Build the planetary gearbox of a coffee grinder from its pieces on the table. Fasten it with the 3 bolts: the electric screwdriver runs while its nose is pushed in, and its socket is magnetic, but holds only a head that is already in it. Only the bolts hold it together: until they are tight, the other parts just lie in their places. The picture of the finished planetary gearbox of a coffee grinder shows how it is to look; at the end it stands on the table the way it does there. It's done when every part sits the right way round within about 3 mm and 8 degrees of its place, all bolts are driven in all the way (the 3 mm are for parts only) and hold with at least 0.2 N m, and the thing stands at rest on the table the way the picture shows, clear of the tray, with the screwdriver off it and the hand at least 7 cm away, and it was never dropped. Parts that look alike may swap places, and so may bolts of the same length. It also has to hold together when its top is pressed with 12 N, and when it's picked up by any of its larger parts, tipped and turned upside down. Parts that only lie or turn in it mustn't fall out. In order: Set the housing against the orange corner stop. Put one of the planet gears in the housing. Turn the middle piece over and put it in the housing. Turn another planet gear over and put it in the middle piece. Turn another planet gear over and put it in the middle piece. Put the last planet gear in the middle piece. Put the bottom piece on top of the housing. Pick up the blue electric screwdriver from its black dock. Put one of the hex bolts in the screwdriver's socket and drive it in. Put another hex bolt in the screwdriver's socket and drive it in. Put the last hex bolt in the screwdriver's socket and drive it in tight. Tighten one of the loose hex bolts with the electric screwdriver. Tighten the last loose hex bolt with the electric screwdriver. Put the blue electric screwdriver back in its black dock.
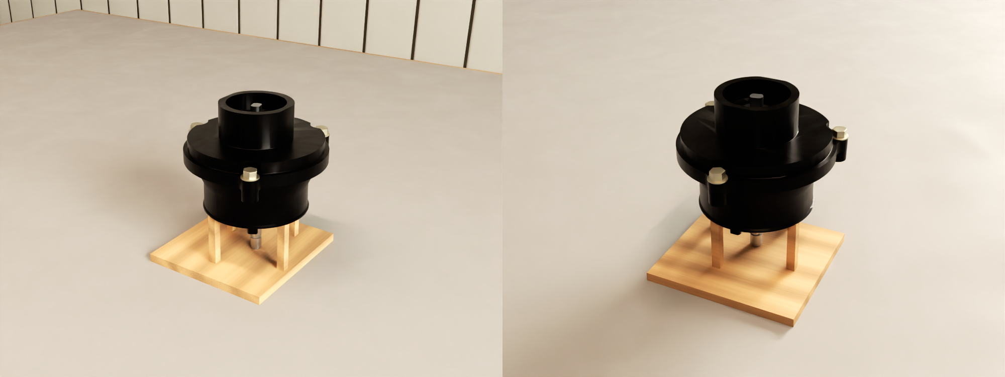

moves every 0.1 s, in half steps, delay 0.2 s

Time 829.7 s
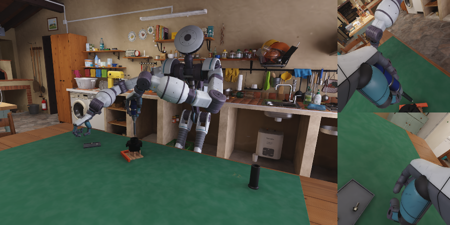C511 R343618584500600501415500448004t524540633i527576635m508554593e385538709 L445565548500600505578504438027t521467653i533420654m509419654e569542544

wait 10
L502500499
L505504496
L505508494
L505508494
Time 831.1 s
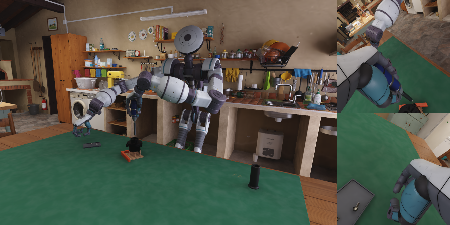C511 R342618584500600501415500448004t524540633i527576635m508554593e385538709 L445565548500600505578504438027t521467653i533420654m509419654e569542544

L504506495
L505506496
L505506496
L505506496
